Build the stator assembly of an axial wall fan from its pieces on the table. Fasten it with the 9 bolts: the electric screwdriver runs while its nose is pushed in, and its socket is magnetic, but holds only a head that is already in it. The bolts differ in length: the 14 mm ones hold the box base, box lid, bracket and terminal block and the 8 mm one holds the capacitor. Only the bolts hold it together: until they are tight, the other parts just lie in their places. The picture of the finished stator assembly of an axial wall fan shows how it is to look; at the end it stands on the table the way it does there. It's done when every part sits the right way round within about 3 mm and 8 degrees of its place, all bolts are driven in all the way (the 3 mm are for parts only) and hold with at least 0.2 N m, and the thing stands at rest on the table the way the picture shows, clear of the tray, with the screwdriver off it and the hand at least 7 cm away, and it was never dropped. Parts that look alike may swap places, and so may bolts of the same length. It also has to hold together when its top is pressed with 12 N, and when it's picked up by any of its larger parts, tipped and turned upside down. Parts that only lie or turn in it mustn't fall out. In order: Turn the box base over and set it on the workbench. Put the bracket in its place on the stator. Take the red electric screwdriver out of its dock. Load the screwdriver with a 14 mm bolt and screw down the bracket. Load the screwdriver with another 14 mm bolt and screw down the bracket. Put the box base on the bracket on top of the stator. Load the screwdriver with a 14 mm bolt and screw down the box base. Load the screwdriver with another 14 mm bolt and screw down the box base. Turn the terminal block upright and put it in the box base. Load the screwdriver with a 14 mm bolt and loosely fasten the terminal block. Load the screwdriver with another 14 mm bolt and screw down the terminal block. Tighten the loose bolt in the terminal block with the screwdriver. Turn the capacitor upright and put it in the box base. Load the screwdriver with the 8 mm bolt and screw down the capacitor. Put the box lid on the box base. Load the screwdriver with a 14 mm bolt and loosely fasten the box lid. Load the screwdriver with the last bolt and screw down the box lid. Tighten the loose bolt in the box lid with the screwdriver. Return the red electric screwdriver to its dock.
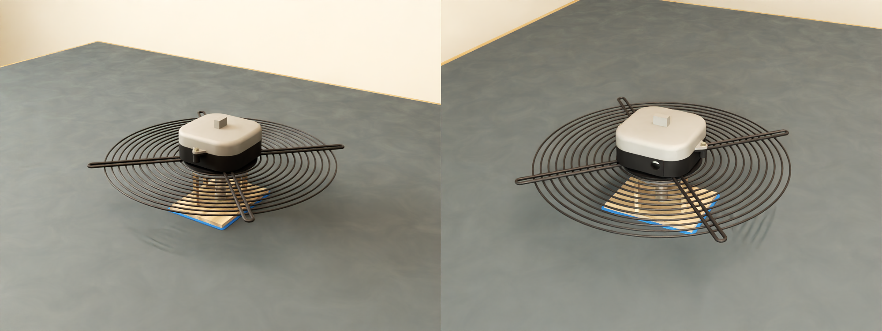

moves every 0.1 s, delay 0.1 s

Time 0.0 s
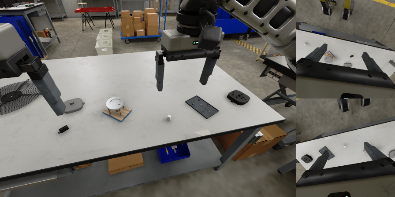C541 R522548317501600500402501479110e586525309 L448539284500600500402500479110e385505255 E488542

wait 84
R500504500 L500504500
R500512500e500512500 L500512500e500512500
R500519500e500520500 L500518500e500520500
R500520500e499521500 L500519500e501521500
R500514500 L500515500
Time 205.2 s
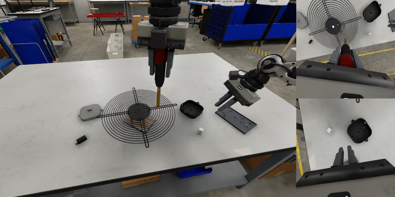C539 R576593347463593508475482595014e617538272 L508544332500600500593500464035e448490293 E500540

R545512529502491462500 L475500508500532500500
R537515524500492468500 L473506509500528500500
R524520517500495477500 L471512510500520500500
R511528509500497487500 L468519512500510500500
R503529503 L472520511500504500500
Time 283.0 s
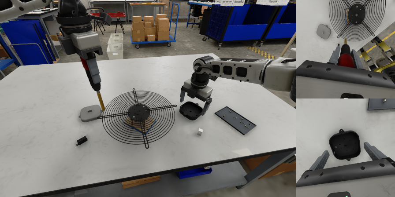C539 R554607361501600500565499424110e584531299 L460548332501600501566500425035e404513290 E500540

R500514499
R500507500
hold
hold
R500499500500500500474
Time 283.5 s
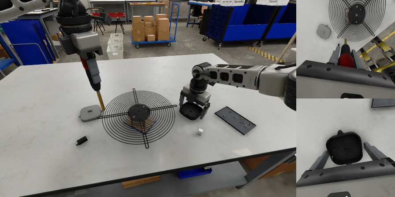C539 R554612361501600500565500424110e583534299 L460548332501600501566500425035e404513290 E500540

hold
R500500500
hold
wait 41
R500498500 L499499499
R499492500 L495499497
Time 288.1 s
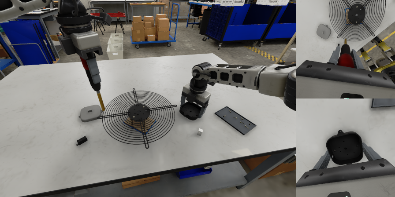C539 R553612361501600500565499424094e583534299 L460548332501600501566500425035e404513290 E500540

R499484500 L489498494
R499471500 L481498488500501500500
R499461500 L474498482
R497457500500497500500e504475498 L468498477500501500500
R494460499500493500500 L466498476500502500500
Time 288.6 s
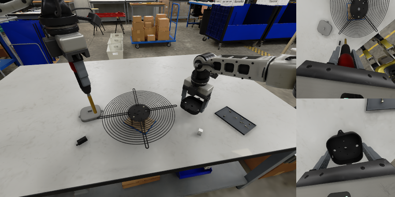C539 R553601361501600501565500424094e585528299 L453548327501600501565500424035e397514285 E500540

R489466498500487500500 L467500478
R485476495500481500500 L471501481499501501500
R479484494500474500500 L479499487
R474491493500470500500 L487498491499501500500
R471495492499468500500
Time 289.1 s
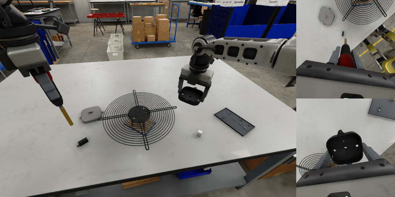C539 R546587360501600501584500446094e584522299 L437550316500600501563500423035e384518272 E500540

R470496492499467500500
R470497492500466501500 L500499500
R471497492500466501500
R471497493500466500500
R471497494500466500500
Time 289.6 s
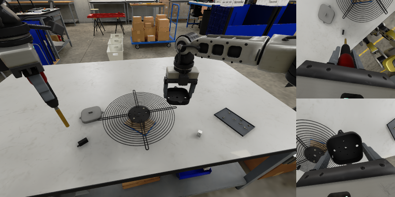C539 R530585355500600500600500506094e577522301 L435550315501600500563500422035e383518270 E500540

R471497494500467500500
R470496494500467501500
R470496494500467501500
R470497493500469500500
R469500492500474500500
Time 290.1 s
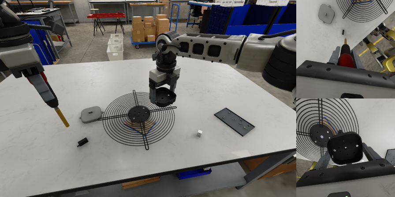C539 R514583352499600499577501564094e567522303 L435550315501600500563500422035e383518270 E500540

R468502492501481500500
R466505493501490500500
R466505494500496500500
R474505495
R484504496
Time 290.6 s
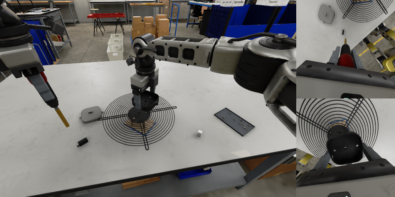C539 R496585348500600499554501584094e553524304 L435550315501600500563500422035e383518270 E500540

R493502498
hold
hold
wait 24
R500502499
R499506498
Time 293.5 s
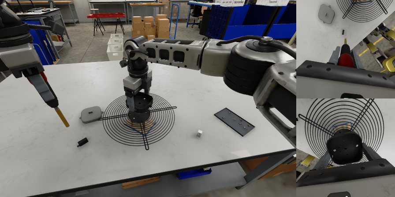C539 R492586347500600499554501584094e549525304 L435550315501600500563500422035e383518270 E500540

R498513498
R496520498
R496523498
R498519499501499500500
R500513500
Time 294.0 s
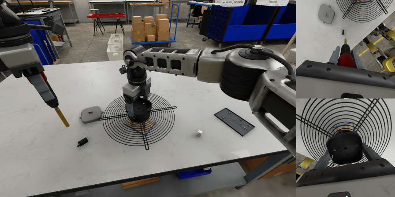C539 R491594346500600499554501584094e548529304 L435550315501600500563500422035e383518270 E500540

R500505500
hold
hold
hold
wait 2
R500500500500501500500
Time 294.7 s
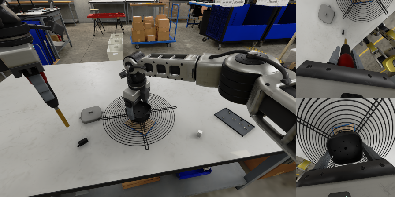C539 R490597346500600500554500584094e548531304 L435550315501600500563500422035e383518270 E500540

hold
R501500500
hold
hold
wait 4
R499500501
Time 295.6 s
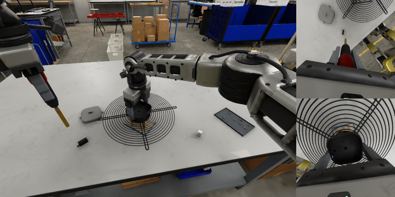C539 R491597346500600500554500584094e548531304 L435550315501600500563500422035e383518270 E500540

hold
hold
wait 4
R501501500
R501504500
R500505500
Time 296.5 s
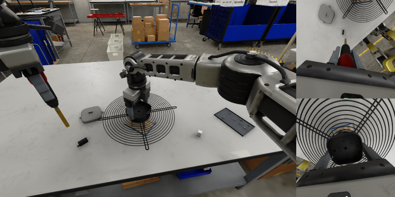C539 R491597347500600500554500584094e548531304 L435550315501600500563500422035e383518270 E500540

R500503500
hold
hold
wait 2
R500500500500500500514
hold
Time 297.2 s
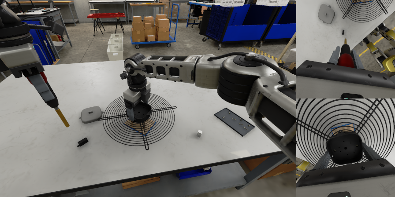C539 R491599347500600500554500584094e548532304 L435550315501600500563500422035e383518270 E500540

hold
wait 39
R500499500 L501499500
R500494500 L506499500
R500486499 L514499500
R500474500 L526499502
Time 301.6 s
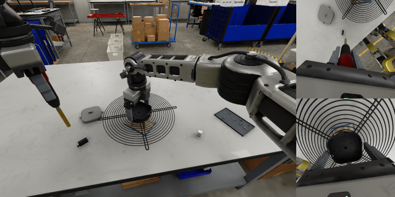C539 R491597347500600500554500584108e548531304 L437550315501600500563500422035e383518271 E500540

R502466500500500500492 L536498504
R512471501500496500500 L543498504
R526483502500491500491 L546498504
R538496502499487500500 L547500505
R545504503499485500490 L548502505
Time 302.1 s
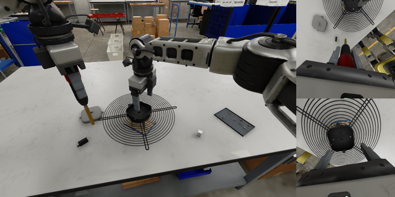C539 R498584347500600501547500588090e554524304 L458550317500600500563500422035e395515284 E500540

R548508504500484500500 L548502504e535491523
R548507505500484500491 L548501504
R548506505500484499500 L549500505
R549505505500484499490 L551501505
R550505504500484500500 L551500505
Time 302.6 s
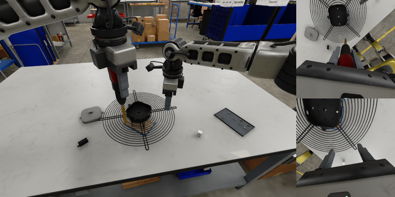C539 R524588349500600500518500598061e575525302 L484551320500600500563500422035e415512296 E500540

R549505504499484500490 L550499504
R548505504499484500500 L548498505
R549506504500484499490 L547498505
R550506505500484499500 L546498504
R550505506500484500491 L546499504501499500500
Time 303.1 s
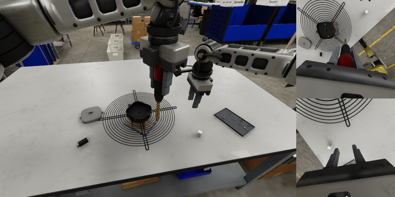C539 R551591352501600499488501599041e592527295 L511551322500600500563500422035e440510302 E500540

R549503507500484500500 L544499504
R548503506500484500490 L541499504
R548504505500484499500 L530499504
R548505504500484499492 L519499503
R545507504500485500500 L508499502
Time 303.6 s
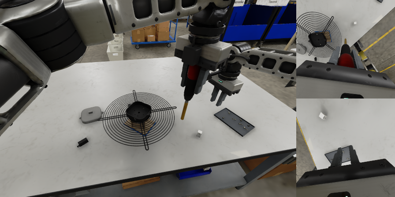C539 R577593355501600499459501591014e601529289 L531551324500600500564500423035e464509299 E500540

R541511503500486500496
R532518503500489499500
R522524503500492499500
R510529502500495500500 L500499500
R503532500
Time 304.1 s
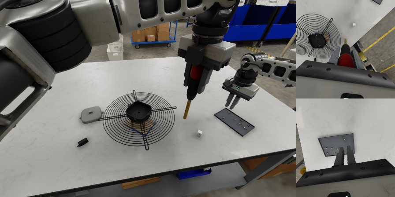C539 R595602356501600498441502581010e604534287 L533551324500600501564500423035e466509299 E500540

R500528499
R500520499
R500510500
hold
hold
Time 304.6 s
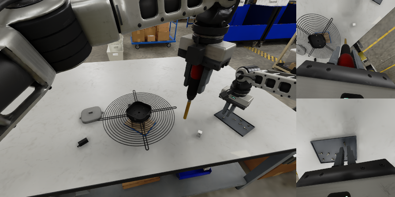C539 R595613356501600499441502581010e602539287 L533551324500600500564500423035e466509299 E500540

hold
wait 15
R499504499501500500500
R499508498e502500499
R499511498
R499510500
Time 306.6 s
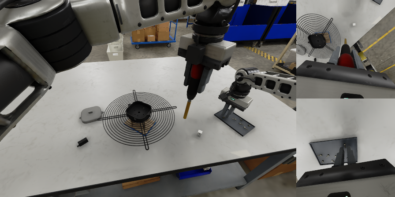C539 R595615356501600499441501581010e603539287 L533551324500600500564500423035e466509298 E500540

R499507500
hold
hold
R500502499500500500490
L500499500
hold
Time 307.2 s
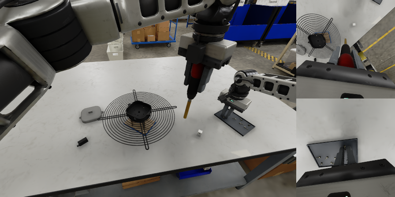C539 R595617356500600500441500581010e602540287 L533550324500600501564500423035e467509298 E500540

R501502499
hold
hold
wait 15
R500497498
R500489498
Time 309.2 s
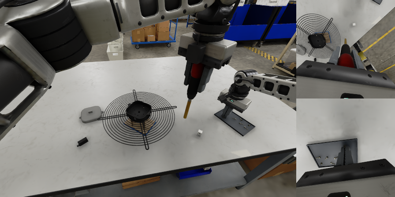C539 R594617356500600500441500581002e602540287 L533550324500600501564500423035e467509298 E500540

R496479498500501503500
R489471495500504508500
R478473488499507516500
R465480481498511526500
R456487475496513533500
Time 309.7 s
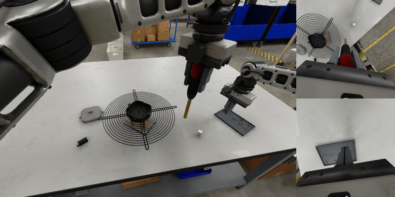C539 R589606353488599500446494584002e608536283 L533550324500600500564500423035e467509298 E500540

R453489474494514536500
R453488474492513537500
R453487474490512537500e512514479
R455485474488511536500
R457483474487510536500
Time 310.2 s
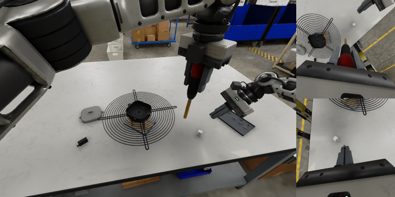C539 R565599339431573499478480595002e617542271 L533551324500600500564500423035e467509298 E500540

R459483474487508536500
R460483475487506534500
R463487480489503528500
R467492487492501519500
R474497493496501510500
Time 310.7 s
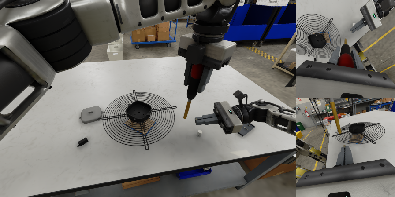C539 R543591326402520499499496600002e618553263 L533551324500600500564500423035e466509298 E500540

R481499497
R489500498500500501500
R496500500
R499500500
hold
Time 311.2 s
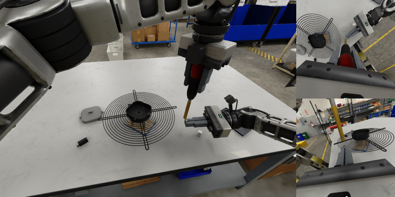C539 R534590324401510500500500600002e617556264 L533551324500600500564500423035e467509298 E500540

hold
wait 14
R497497498
R493494496
R494493497
R498494500e501494502
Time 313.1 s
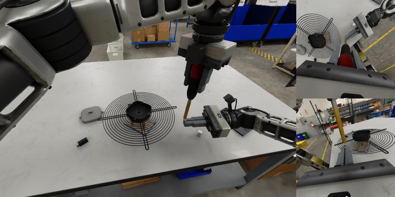C539 R532588323401511500500500600002e617556264 L533551324500600500564500423035e467509298 E500540

R500496501
R500496501
R500497501
R500497502
R499498501
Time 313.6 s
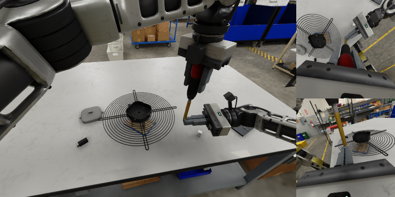C539 R532587324401511500500500600002e617554264 L533551324500600501564500423035e466509298 E500540

R498498499
R499498497
R501498498 L501501500500499499500
R502499500 L500501500500488499500
R501499501 L500501500500475500500
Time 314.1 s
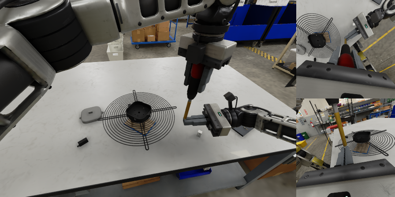C539 R532586323401511500500500600002e618554264 L533551324501600500566500425035e467509298 E500540

R500498502 L500501499500469500500
R499498501 L500501499500468500500
L500501500500467500500
R499498498 L500501500500467500500
R501498498 L500501500500468500500
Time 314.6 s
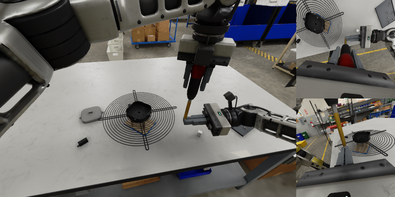C539 R532586324401511500500500600001e618554264 L533551324500600500596500473035e466508298 E500540

R502499499 L500501501500467499500
R501499501 L500501501501467500500
R500499502 L500501501501467500500
R499499501 L500501500500467500500
L500501500500468500500
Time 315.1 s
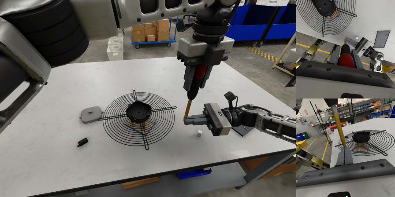C539 R532586324401511500500500600001e617554264 L533551324500600500594500534035e466507298 E500540

R500499499 L501501500500468500500
L501501500500470500500
L501500500500487499500
R500500500 L501500500500507499500
L500500500500505499500
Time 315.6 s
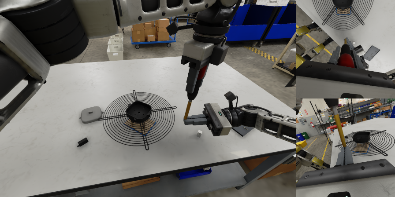C539 R532586324401511500500500600002e618554264 L533551324500600500573500568035e467506297 E500540

L500500500500494499500
L500499500500497500500
R500499499 L500499500500506500500
L500500500501505500500
L500500500501498499500
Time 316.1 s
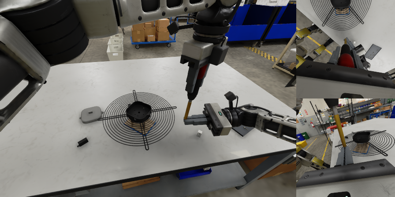C539 R532586324401511500500500600002e618554264 L533551324500600500576500565035e467506297 E500540

R500500500
R500501500 L500499501500500500500
hold
hold
L500499500
hold
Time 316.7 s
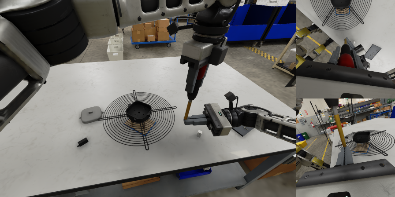C539 R533586324401510500500500600002e618554264 L533551324500600500575500566035e467506297 E500540

hold
L500499500501500500500
hold
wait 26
R500499500500500500514
R500500500500500500512
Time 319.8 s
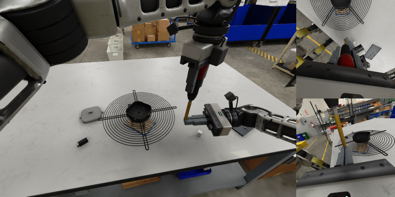C539 R533586324401510500500500600004e618554264 L533551324500600500575500566035e467506297 E500540

hold
R507500500 L495496503500503500500
R519500500499500500500 L487491507500509500500
R527501502491501497500 L481491509500517500500
R528502504479503492500 L480496509500526500500
